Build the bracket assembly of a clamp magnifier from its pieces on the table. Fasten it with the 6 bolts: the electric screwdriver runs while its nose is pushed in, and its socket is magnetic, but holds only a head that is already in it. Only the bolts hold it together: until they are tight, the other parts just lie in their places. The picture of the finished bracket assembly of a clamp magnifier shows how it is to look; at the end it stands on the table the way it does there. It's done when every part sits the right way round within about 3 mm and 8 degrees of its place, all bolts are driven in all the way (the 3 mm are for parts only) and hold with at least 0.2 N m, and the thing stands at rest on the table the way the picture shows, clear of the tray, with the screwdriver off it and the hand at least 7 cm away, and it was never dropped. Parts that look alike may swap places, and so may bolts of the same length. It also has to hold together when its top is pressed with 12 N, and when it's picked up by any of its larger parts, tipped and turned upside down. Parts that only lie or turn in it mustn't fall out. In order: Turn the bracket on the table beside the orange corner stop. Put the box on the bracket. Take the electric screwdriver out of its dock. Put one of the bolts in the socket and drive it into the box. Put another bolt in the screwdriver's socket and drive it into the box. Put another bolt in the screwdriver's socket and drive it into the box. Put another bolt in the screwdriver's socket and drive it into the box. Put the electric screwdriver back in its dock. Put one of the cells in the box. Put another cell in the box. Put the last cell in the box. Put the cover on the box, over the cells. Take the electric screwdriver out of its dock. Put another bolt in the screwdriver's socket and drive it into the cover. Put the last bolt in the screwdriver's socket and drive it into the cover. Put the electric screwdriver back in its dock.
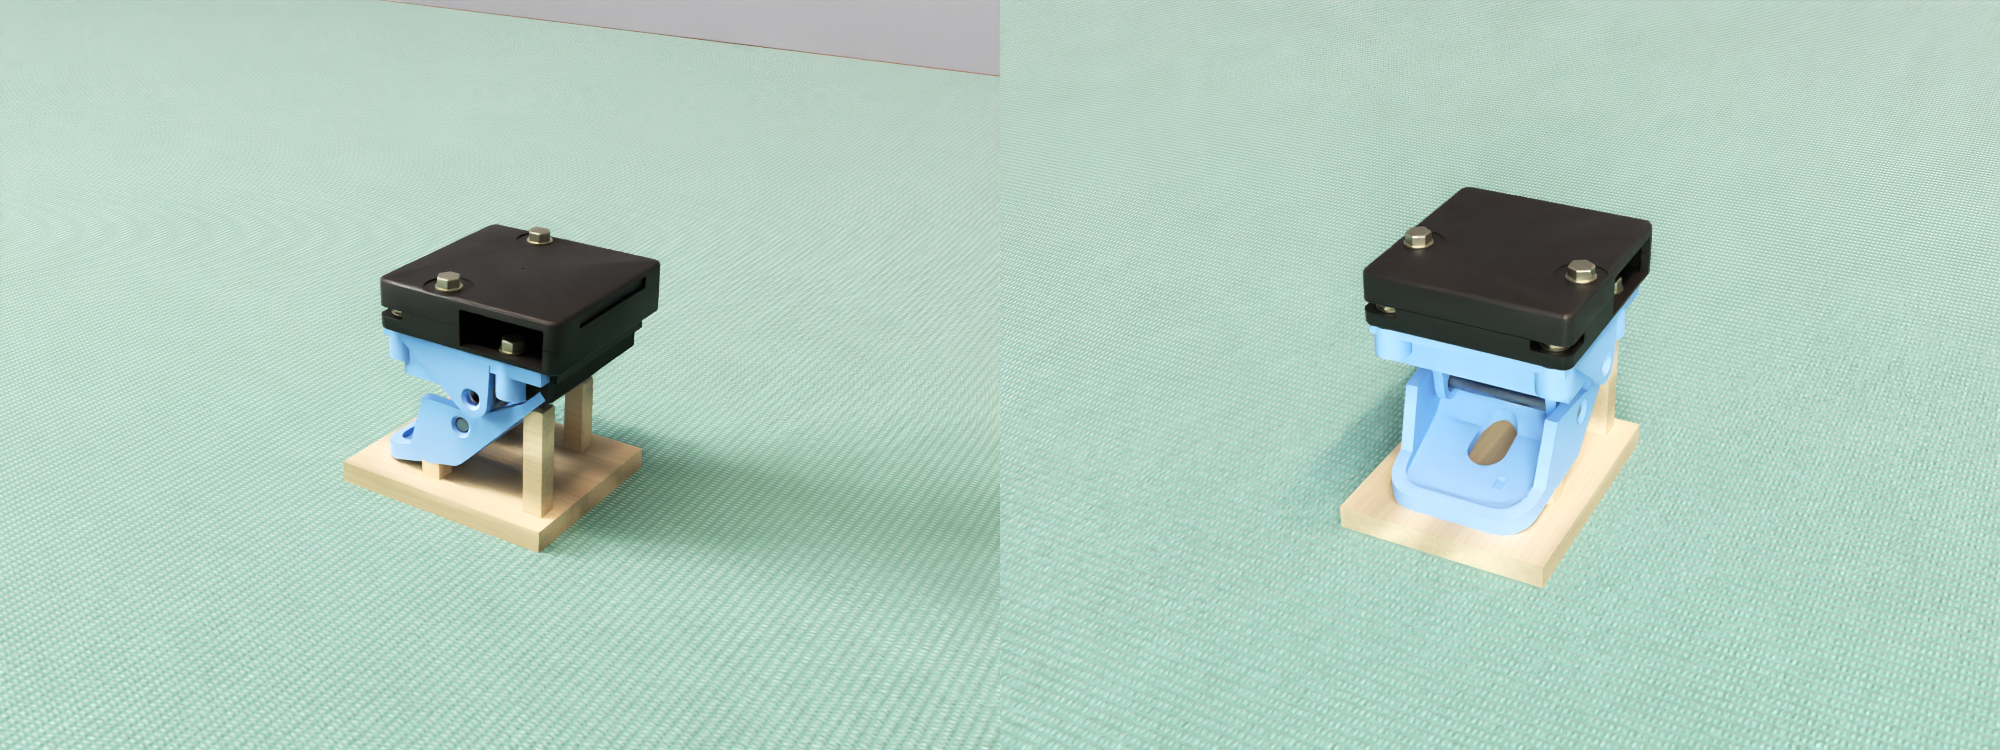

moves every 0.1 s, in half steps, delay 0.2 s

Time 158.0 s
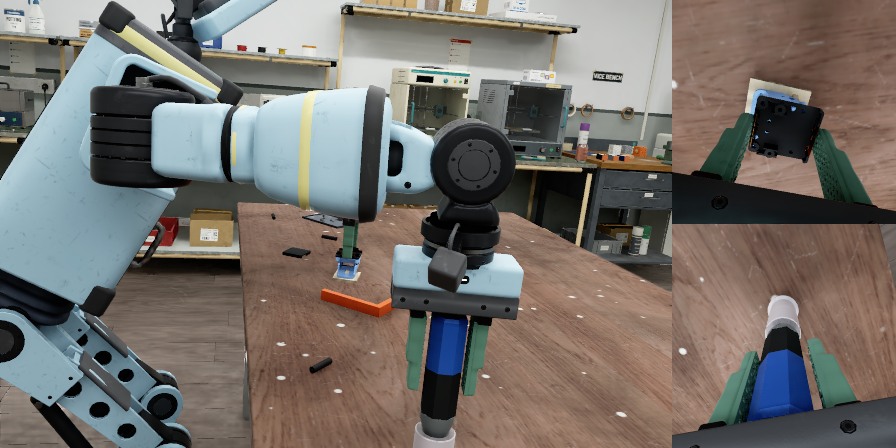C513 R529569382500600501400499507041e453516397 L514592568500600501518499598052e468539630

hold
hold
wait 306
R498494499
R498486499
R498470499
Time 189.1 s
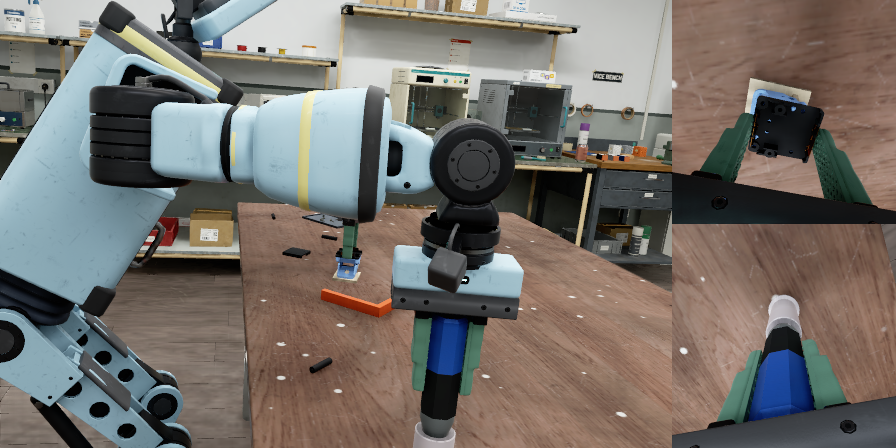C513 R529569382500600501400500507033e452516397 L514592568500600501518499598052e468539630

R502450501
R502434501
R499424502
R499420502
R499422502
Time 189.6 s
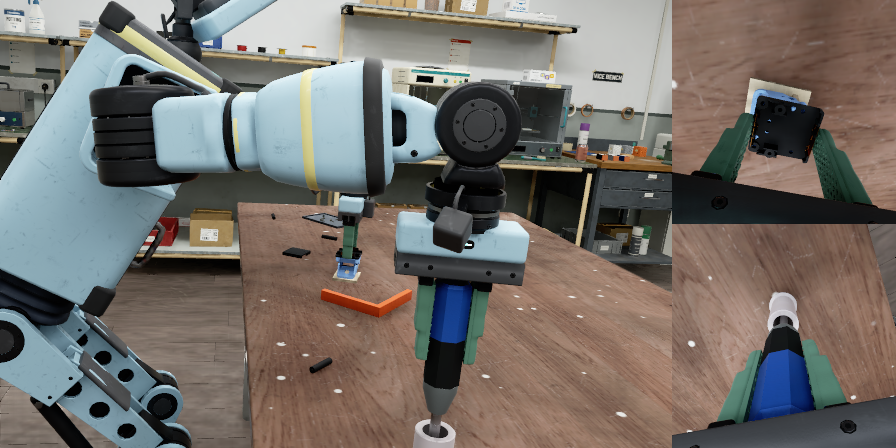C513 R529561381499600501400499507033e454515398 L514592568500600501518499598052e468539630

R499434508 L500500500500500500514
R499450521 L500500500500500500512
R498472535
R495494551e480486497
R493514563e466472494 L497494501
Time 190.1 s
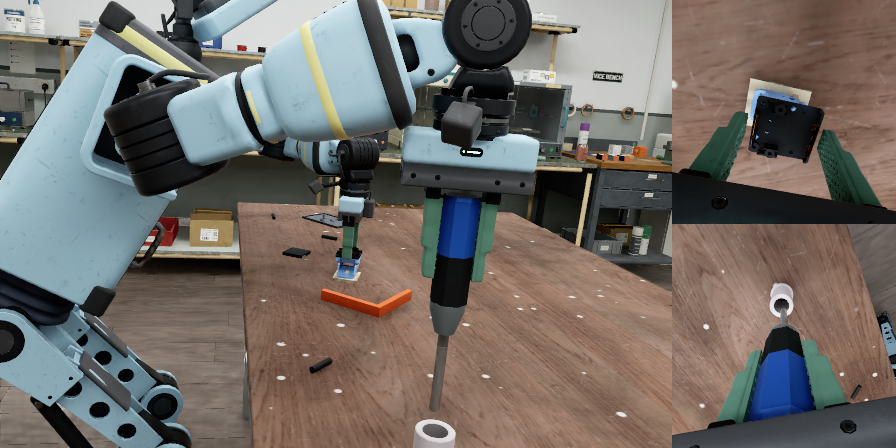C513 R528540384500600501400499507033e458516399 L514592568500600501518499598065e468540630

R492530569500498500500e465466496 L499482504
R499536576 L501474509500496500500
R507534581500496500500 L498472518500488500500
R519526583502490501500 L498470535500474500503
R529514585502488501500 L498478559500460500500
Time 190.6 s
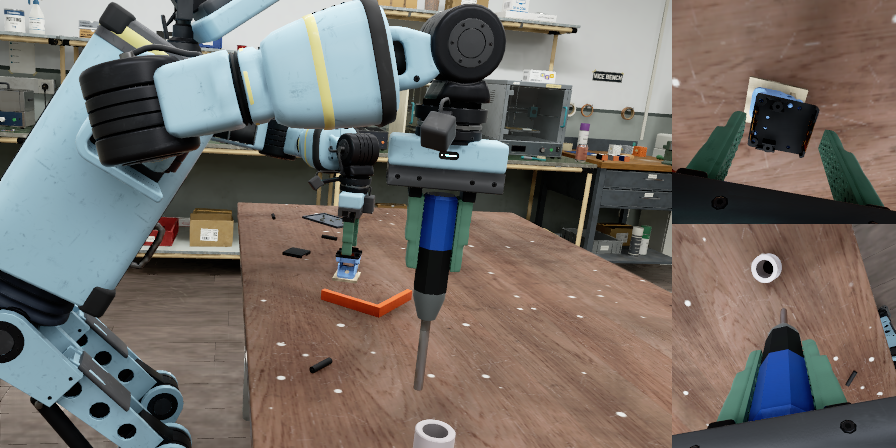C513 R527545401499600500400499506033e452510398 L514589569499600501517499599064e468538631

R537504587500486500500 L499484576498448499493
R541500589500484500500 L497492592498438499500
R541500589500484500500 L494498600500432500492
R540500591500484500500 L494498602500430500500
R534500590501482498500e573540541 L493500597499434502494
